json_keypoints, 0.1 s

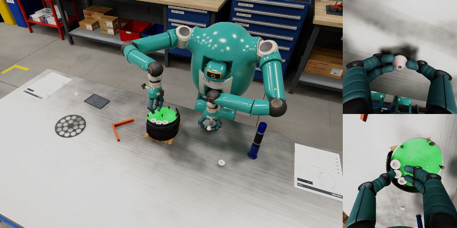R 479 -217 183, 10 -2 -100, -99 11 -10, 18, tips 0 -18 145, 12 17 147, -12 17 146. L 328 47 7, 0 0 -100, 26 -97 0, 21, tips 0 20 130, 12 -17 131, -12 -18 131. Base. Camera 1306 250 1007, -68 -31 -67, -41 91 -1
{"right": {"points": [467.5, -214.5, 302.3, 497.7, -218.7, 184.8, 460.6, -214.4, 181.1], "thumb": [0.0, -17.8, 145.3], "index": [11.5, 17.0, 146.7], "middle": [-11.5, 16.8, 146.4]}, "left": {"points": [327.4, 46.9, 126.6, 332.9, 27.0, 6.7, 322.3, 66.2, 6.6], "thumb": [0.0, 19.9, 129.8], "index": [11.5, -17.4, 130.8], "middle": [-11.5, -18.1, 130.9]}, "base": [0.0, 0.0, 0.000]}

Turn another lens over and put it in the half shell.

{"right": {"points": [465.3, -214.3, 308.3, 495.6, -217.6, 190.7, 458.3, -212.9, 187.1], "thumb": [0.0, -17.7, 145.0], "index": [11.5, 16.8, 146.6]}, "left": {"points": [326.9, 46.7, 133.3, 330.5, 33.9, 13.4, 323.7, 58.9, 13.3], "thumb": [0.0, 14.9, 127.5], "index": [11.5, -12.4, 128.7], "middle": [-11.5, -13.1, 128.7]}, "base": [0.0, 0.2, 0.000]}
